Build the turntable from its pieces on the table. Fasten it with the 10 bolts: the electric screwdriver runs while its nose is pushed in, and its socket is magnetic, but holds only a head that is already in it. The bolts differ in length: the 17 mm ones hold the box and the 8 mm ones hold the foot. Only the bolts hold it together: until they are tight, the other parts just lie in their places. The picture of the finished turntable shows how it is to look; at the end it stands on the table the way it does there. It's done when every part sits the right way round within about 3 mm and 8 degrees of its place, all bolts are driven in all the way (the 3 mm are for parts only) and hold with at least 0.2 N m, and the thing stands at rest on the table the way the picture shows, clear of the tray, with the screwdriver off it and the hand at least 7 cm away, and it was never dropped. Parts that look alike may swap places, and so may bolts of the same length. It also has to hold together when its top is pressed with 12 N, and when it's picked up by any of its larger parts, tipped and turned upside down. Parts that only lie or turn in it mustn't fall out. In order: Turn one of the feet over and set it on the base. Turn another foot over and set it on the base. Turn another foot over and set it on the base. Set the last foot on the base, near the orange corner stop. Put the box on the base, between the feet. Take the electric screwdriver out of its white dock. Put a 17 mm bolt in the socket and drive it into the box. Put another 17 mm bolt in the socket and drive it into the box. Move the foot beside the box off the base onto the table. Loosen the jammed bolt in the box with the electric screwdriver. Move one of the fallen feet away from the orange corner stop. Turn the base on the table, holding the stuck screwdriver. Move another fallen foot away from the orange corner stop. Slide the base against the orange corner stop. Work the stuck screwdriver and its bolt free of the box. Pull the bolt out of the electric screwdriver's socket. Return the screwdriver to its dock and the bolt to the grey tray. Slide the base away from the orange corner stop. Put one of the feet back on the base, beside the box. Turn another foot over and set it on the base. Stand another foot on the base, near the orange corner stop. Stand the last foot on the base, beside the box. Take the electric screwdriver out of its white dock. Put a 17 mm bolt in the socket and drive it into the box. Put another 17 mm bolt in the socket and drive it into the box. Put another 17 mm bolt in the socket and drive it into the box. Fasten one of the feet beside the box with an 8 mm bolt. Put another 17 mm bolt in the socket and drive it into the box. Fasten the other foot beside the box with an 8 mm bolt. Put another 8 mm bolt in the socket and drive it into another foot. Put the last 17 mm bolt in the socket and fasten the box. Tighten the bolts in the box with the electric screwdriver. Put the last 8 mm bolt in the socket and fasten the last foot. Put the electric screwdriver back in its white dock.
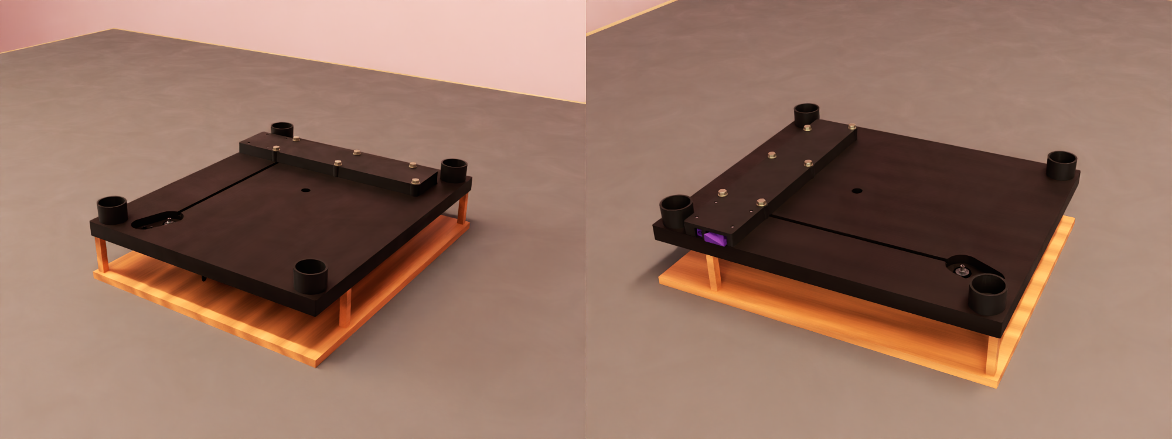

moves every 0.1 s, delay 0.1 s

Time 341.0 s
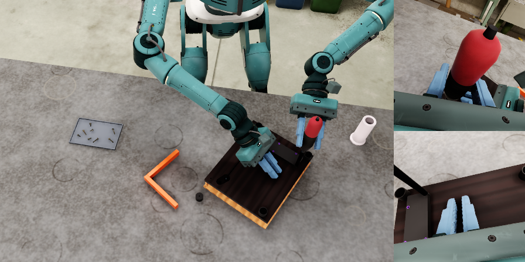C557 R558753377559565453439498421011e468705448 L573719377482541411402491516036e637682476

hold
hold
hold
hold
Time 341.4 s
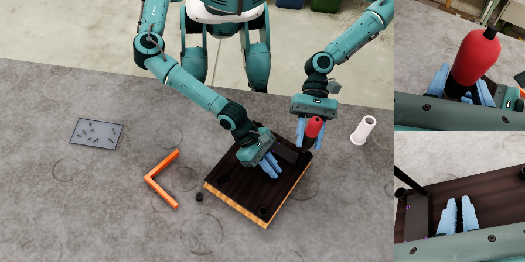C557 R558753377559565453439498421011e468705448 L573719377482541411402491516036e637682476

hold
hold
hold
hold
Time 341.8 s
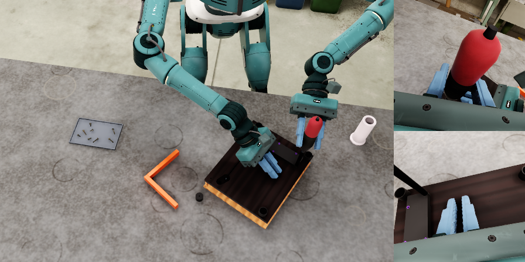C557 R558753377559565452439498421011e468705448 L573719377482541411402491516036e637682476

hold
hold
hold
hold
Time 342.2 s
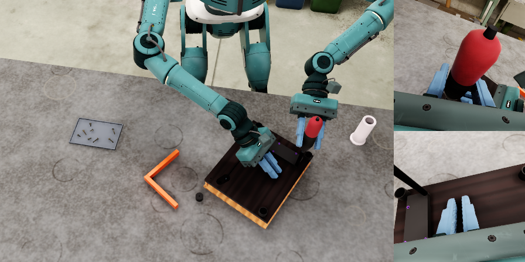C557 R558753377559565453439498421011e468705448 L573719377482541411402491516036e637682476

hold
hold
hold
hold
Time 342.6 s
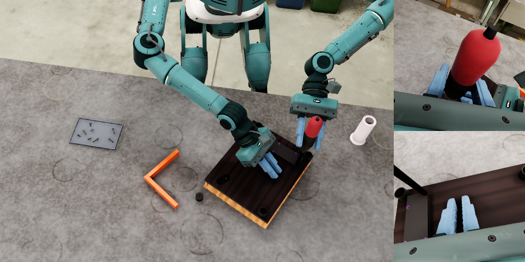C557 R558753377559565453439498421011e468705448 L573719377482541411402491516036e637682476

hold
hold
hold
hold
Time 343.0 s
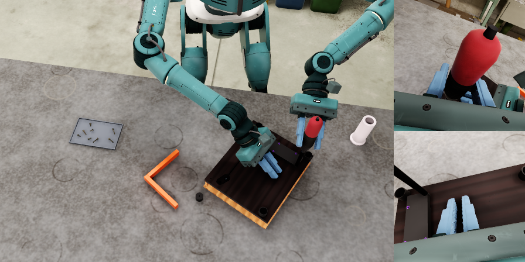C557 R558753377559565452439498421011e468705448 L573719377482541411402490516036e637682476

hold
hold
hold
hold
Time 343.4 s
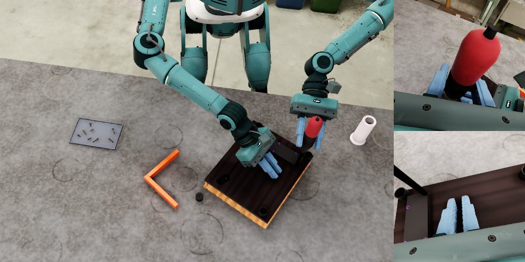C557 R558753377559565452439498421011e468705448 L573719377482541411402490516036e637682476

hold
hold
hold
hold
